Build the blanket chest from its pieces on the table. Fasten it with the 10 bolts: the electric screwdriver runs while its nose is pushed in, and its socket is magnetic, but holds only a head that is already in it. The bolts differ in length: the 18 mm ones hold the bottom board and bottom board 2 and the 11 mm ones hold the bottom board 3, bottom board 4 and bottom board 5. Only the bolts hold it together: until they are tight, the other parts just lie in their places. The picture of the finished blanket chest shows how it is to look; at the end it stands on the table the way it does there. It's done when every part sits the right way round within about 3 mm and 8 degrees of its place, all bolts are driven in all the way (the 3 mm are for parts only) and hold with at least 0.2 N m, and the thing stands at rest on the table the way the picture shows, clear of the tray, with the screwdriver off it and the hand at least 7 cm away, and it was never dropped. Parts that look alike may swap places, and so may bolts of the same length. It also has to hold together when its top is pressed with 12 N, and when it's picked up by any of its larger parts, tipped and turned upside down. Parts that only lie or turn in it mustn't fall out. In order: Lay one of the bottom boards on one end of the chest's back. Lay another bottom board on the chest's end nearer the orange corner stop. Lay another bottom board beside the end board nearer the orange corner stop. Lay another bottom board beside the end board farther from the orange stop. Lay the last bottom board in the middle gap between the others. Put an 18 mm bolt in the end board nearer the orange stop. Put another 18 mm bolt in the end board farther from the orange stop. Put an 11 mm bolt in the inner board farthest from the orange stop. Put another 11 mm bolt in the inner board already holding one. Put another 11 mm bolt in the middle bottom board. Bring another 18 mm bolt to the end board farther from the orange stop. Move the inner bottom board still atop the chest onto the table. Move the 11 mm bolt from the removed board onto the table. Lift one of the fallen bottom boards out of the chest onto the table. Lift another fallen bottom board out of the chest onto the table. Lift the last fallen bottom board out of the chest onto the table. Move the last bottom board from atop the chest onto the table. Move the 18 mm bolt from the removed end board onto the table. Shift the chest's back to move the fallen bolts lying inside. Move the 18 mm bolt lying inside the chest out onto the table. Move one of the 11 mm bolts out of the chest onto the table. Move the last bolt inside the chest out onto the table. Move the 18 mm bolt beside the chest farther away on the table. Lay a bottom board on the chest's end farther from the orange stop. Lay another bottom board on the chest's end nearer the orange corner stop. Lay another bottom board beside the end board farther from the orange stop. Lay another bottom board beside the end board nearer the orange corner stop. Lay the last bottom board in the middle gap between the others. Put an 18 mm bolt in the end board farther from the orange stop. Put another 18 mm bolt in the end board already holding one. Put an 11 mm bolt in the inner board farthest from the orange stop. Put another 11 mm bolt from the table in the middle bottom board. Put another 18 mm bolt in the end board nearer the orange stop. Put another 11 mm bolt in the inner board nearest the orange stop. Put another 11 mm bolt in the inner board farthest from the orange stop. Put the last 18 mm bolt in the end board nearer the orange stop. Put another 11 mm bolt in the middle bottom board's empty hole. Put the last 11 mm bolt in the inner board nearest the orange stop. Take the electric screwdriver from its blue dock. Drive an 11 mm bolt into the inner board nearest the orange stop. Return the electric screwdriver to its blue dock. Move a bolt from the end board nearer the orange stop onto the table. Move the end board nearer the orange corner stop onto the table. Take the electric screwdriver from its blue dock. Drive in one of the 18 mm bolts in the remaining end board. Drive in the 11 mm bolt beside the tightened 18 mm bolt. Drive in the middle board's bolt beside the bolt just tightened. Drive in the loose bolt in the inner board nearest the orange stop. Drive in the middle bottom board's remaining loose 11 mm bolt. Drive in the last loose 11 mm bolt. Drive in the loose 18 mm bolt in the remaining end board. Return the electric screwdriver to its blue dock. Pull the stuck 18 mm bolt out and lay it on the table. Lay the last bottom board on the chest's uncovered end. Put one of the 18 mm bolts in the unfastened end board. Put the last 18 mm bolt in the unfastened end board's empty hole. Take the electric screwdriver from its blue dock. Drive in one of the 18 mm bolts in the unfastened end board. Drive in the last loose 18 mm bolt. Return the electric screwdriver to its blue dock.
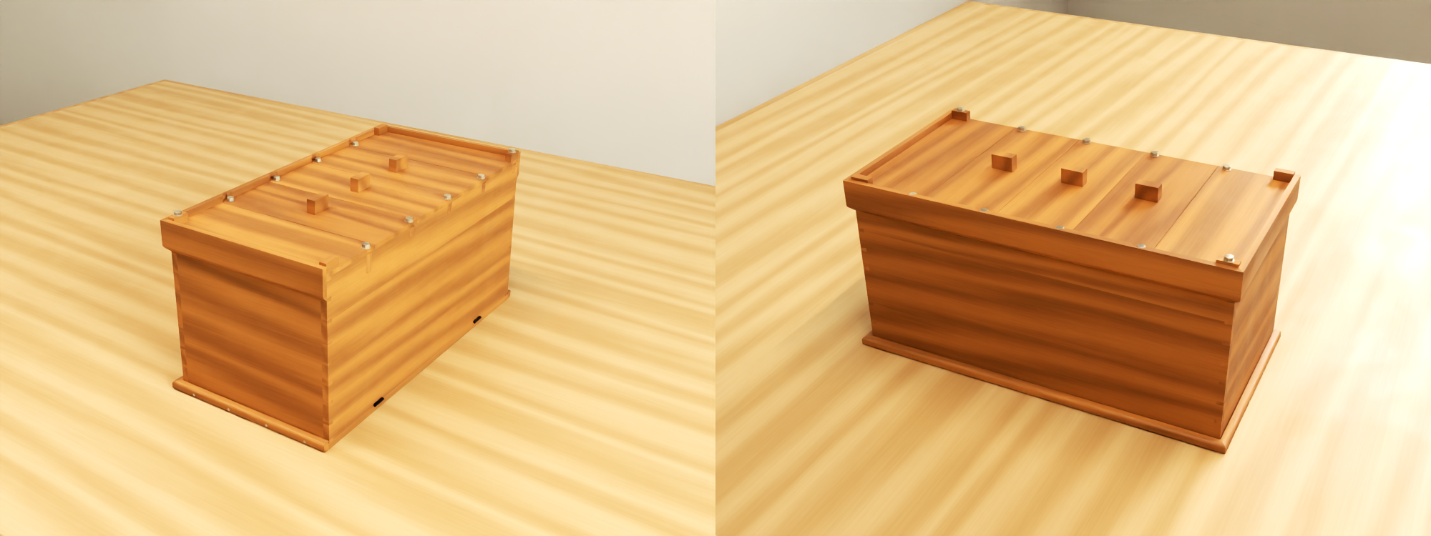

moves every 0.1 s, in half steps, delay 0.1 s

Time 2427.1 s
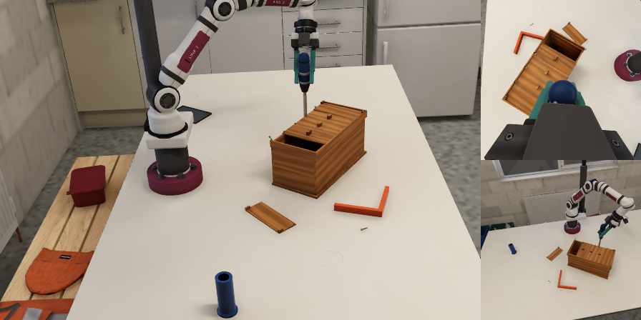C529 R535679675491587451402500519033

hold
hold
hold
hold
hold
